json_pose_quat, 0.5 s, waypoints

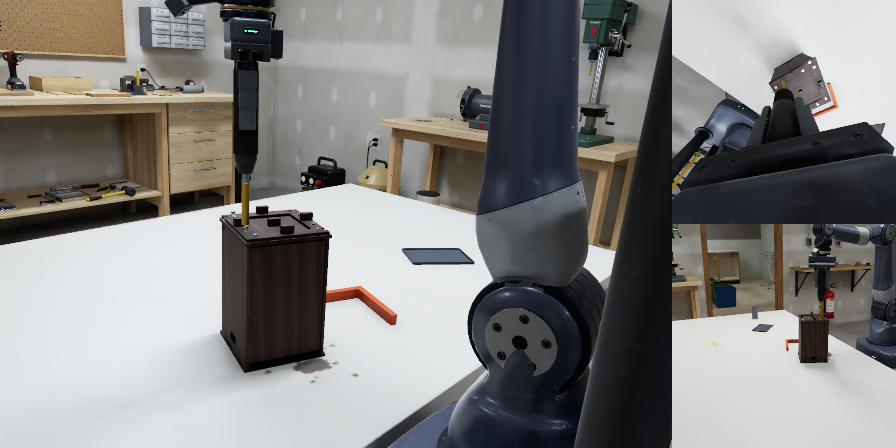R 461 54 355, 0 -1 -100, 85 -53 0, 33. Base. Camera -120 509 436, 64 -71 -29, -73 -68 6
{"arm": {"position": [0.461, 0.054, 0.355], "rotation": [0.003, 0.874, 0.486, -0.001], "gripper": 0.033}, "base": [0.000, 0.000, 0.000]}

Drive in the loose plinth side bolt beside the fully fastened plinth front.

{"arm": {"position": [0.461, 0.055, 0.352], "gripper": 0.000}}
